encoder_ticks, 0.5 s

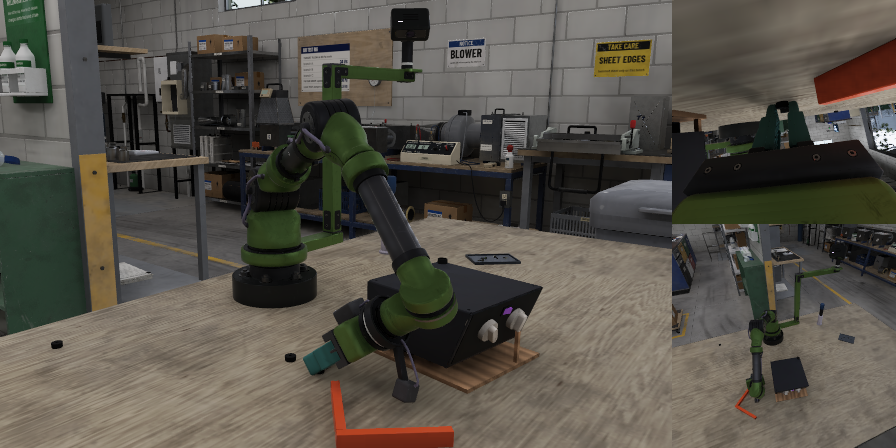R joints 27 60 5 75 -63 119 125, 303 -210 20, -80 0 -60, 0 -100 0, 16. Camera 821 -805 378, -62 76 -20, 77 64 0
2358,2729,2109,2900,1334,3406,3474,16

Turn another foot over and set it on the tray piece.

2351,2606,2109,2955,1338,3426,3408,14
